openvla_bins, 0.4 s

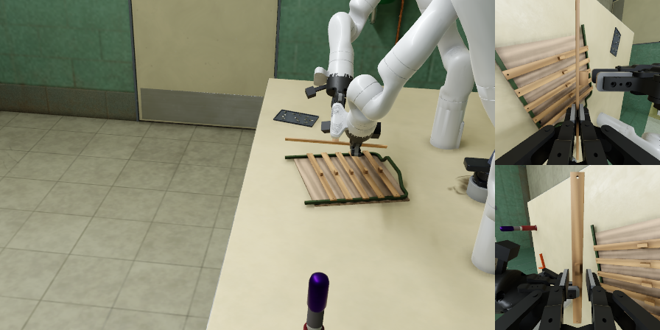R 249 -106 1633, -11 96 -27, 6 28 96, 26. L 292 -63 1595, 7 28 96, 10 -96 28, 3. Camera 884, 3 -88 -48

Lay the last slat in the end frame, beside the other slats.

126 140 124 128 129 127 77 128 128 128 128 128 128 0
